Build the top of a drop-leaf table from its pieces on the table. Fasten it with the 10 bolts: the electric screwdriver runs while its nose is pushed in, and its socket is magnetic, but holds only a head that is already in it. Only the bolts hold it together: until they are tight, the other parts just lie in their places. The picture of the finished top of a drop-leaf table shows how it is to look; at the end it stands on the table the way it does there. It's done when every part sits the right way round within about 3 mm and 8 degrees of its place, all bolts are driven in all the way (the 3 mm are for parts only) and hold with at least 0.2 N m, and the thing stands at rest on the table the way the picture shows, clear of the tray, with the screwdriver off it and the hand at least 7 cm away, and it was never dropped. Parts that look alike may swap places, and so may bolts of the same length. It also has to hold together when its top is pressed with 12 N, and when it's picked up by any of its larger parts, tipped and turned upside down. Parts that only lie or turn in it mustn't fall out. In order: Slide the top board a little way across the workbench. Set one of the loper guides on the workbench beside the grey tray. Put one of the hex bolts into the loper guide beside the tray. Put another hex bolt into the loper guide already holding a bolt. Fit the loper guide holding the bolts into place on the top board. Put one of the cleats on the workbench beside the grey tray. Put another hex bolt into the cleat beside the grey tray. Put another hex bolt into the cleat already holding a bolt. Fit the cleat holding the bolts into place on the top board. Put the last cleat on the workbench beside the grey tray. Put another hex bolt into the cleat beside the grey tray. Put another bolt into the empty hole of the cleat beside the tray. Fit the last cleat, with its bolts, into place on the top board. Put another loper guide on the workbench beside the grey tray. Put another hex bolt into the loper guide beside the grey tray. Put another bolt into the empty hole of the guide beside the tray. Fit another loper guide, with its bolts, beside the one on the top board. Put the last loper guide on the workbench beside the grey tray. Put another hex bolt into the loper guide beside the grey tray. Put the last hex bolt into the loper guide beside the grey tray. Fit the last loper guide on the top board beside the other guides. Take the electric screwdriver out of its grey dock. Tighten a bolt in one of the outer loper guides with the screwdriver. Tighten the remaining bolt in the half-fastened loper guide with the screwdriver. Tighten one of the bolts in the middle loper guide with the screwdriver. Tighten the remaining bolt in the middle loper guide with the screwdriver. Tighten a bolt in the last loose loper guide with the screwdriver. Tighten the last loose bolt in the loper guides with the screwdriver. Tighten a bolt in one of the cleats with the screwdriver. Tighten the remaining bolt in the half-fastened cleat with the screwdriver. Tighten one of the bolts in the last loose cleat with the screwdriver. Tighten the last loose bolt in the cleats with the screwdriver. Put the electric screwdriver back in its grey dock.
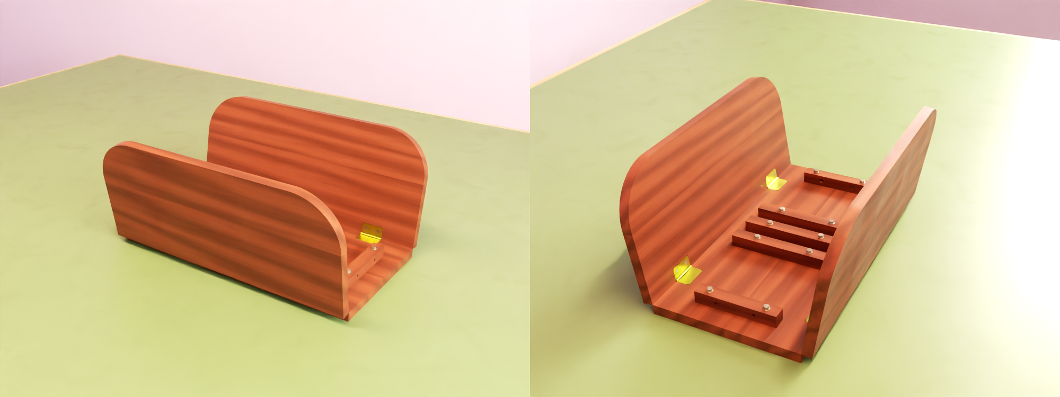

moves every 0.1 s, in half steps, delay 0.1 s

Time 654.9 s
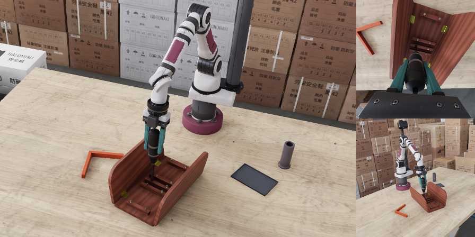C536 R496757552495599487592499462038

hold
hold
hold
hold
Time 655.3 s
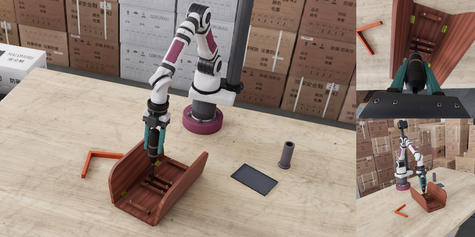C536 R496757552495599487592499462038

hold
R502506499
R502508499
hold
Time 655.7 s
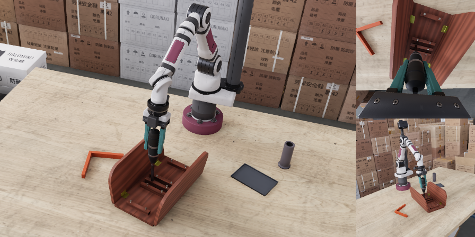C536 R496757552495599487592500462038

hold
R500508500
hold
hold
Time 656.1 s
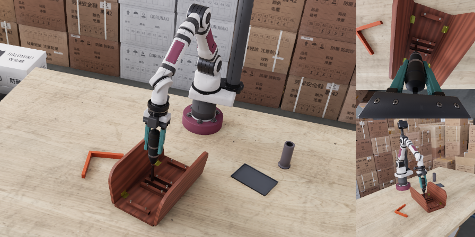C536 R496757552495599487593500463038

hold
R501508502
hold
R500508500
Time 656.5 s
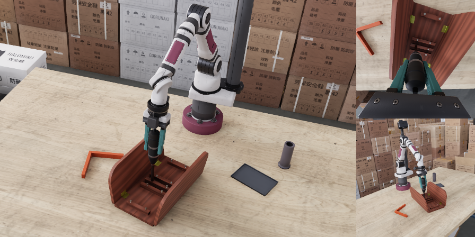C536 R496758552495599487592500462038

R500510500
hold
hold
hold
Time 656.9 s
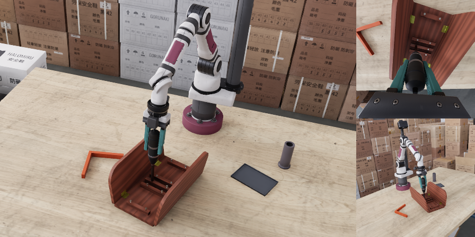C536 R496758552495599487592500462038

hold
hold
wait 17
R500504500
R500482500
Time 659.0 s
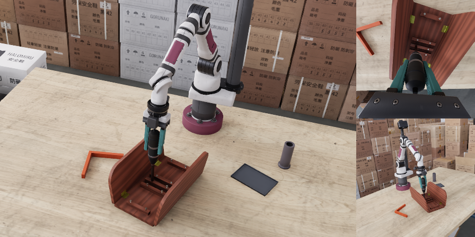C536 R496758552495599487592500462038

R501460502
R501464502
R504478498
R511492492
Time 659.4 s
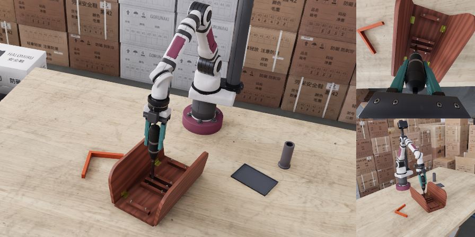C536 R496752552495599487592500462038

R524494485
R532496479
R539498475
R539500475
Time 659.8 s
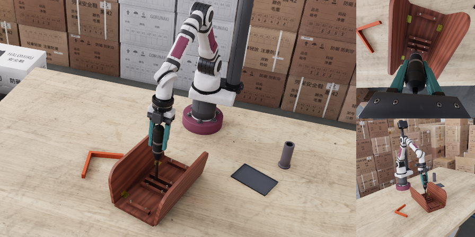C536 R500751549495599487592500462038

R536502478500500500500
R529504482
R521506489
R511504494
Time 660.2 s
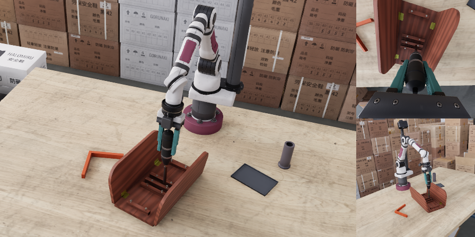C536 R508752545495599488592500462038

R504502498
R500502500
hold
hold
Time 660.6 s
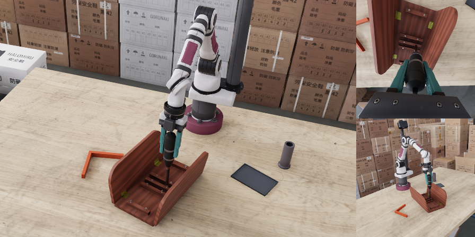C536 R509753544495599488592500462038

hold
hold
hold
hold
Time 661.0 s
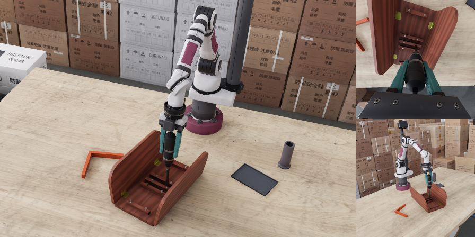C536 R509754544495599487592500462038

hold
hold
hold
hold
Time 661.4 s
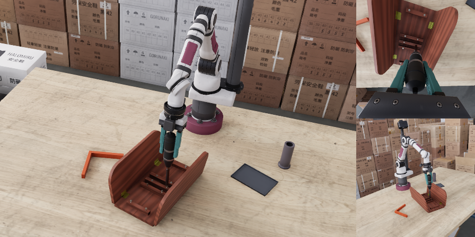C536 R509754544495599487592500462038

hold
hold
hold
R500498500
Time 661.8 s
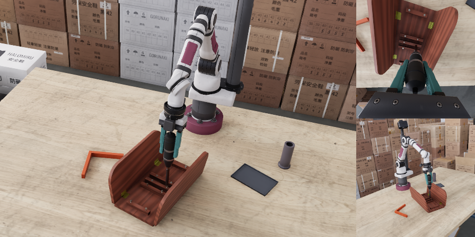C536 R509754544495599487592500462038

R500500500
R500504500
R500506500
R500506500
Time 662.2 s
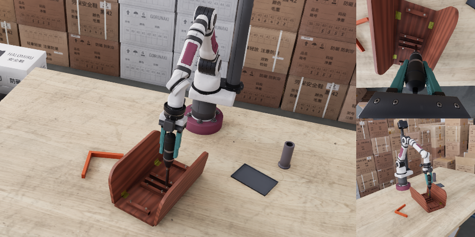C536 R509754544495599487592500462038

R500506500
hold
hold
hold
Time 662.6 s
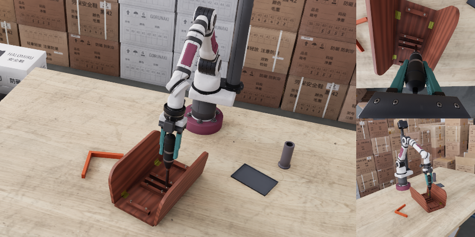C536 R509755544495599487592500462038

R501504502
hold
R500506500
hold
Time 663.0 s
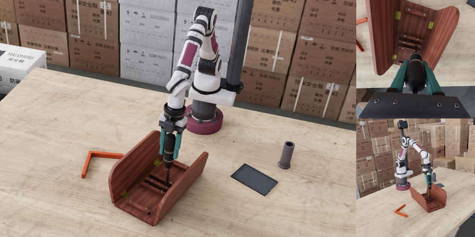C536 R509755544495599487592500462038

hold
hold
R500504500
hold
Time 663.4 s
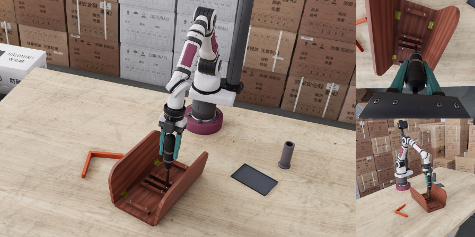C536 R509755544495599487592500462038

R500506500
hold
hold
hold
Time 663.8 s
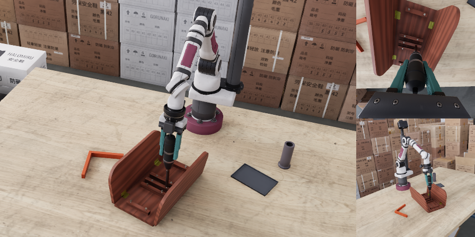C536 R509756544495599487592500462038

hold
R500506500
hold
hold
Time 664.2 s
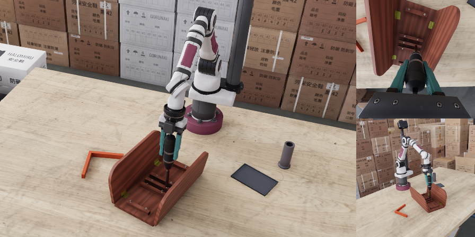C536 R509756544495599488592500462038

hold
hold
hold
hold
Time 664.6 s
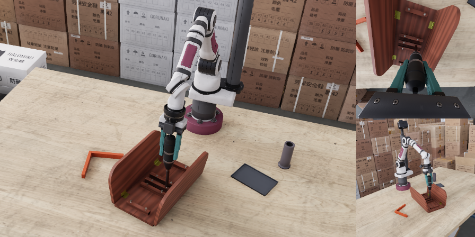C536 R509756544495599488592500462038

hold
hold
hold
hold
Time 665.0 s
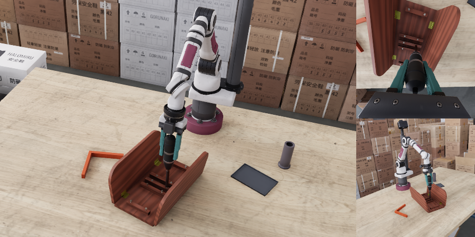C536 R509756544495599488592500462038

R498506501
hold
R501504502
hold
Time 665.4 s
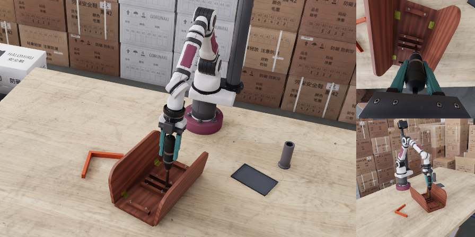C536 R509756544495599487592499462038

R500504500
hold
hold
hold
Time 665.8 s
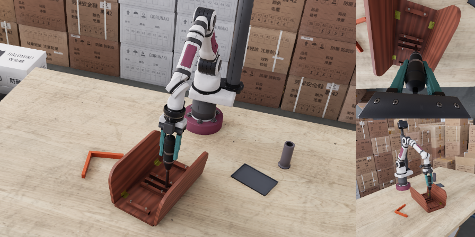C536 R509756544495599487592500462038

R500506500
hold
hold
hold
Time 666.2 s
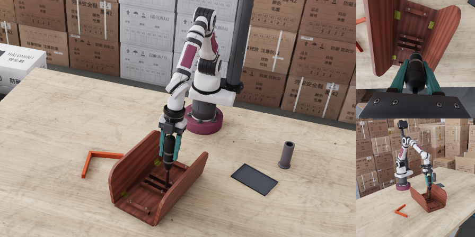C536 R509756544495599487592500462038

hold
hold
hold
hold
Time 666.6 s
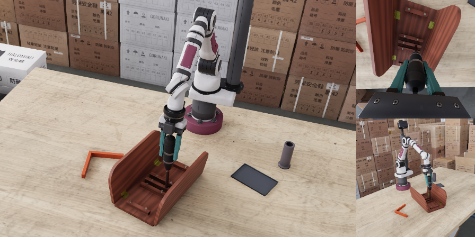C536 R509756544495599488592500462038

hold
hold
hold
hold
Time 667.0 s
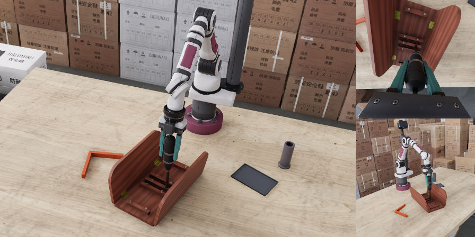C536 R509756544495599488592500462038

hold
hold
R501506502
hold
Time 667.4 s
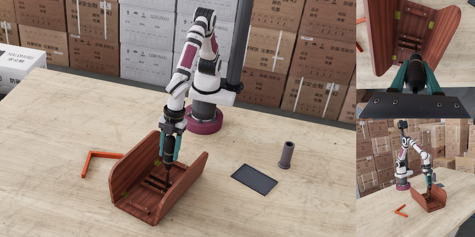C536 R509756544495599487592500462038

R500506500
hold
R500506500
R500508500
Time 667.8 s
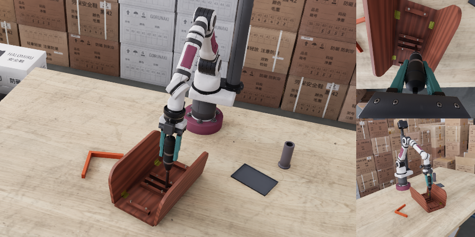C536 R509757544495599487592500462038

hold
R500508500
hold
R500508500
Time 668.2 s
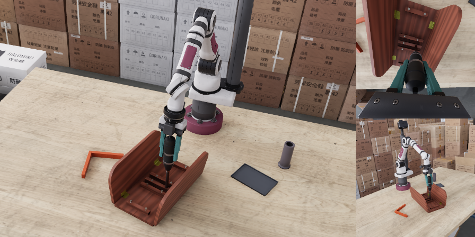C536 R509757544495599487592500462038

R500508500
hold
R500510500
hold
